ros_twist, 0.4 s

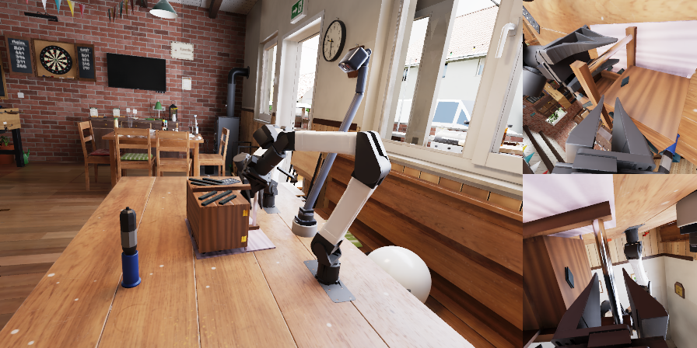R 199 -39 100, -8 96 -27, -100 -8 0, 40. L 221 19 193, 40 -57 -72, 27 82 -50, 20. Camera 474 923 483, -28 -93 -24, -96 27 7

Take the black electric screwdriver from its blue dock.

right_twist: {linear: {x: 0.005, y: -0.018, z: 0.005}, angular: {x: 0.00, y: -0.01, z: -0.01}}
right_gripper: {position: 0.040}
left_twist: {linear: {x: 0.174, y: -0.033, z: 0.079}, angular: {x: -0.57, y: 0.32, z: 0.49}}
left_gripper: {position: 0.020}
